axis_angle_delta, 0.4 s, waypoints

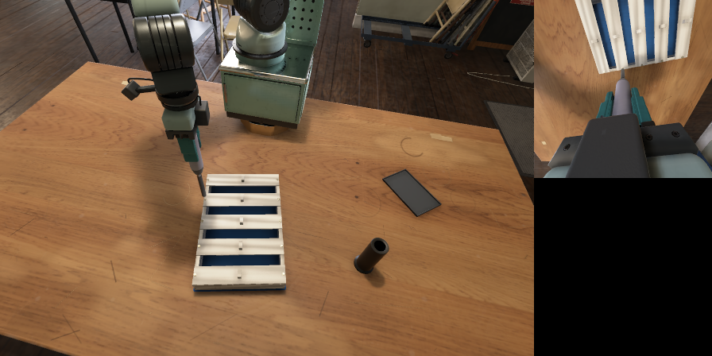R 419 -75 233, 1 0 -100, 97 25 1, 30. Camera 777 154 651, -61 -11 -79, -22 97 4

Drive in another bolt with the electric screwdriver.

position: 0.0 0.0 0.2; rotation: 0.85 0.52 0.12 0.2; gripper: 0.0
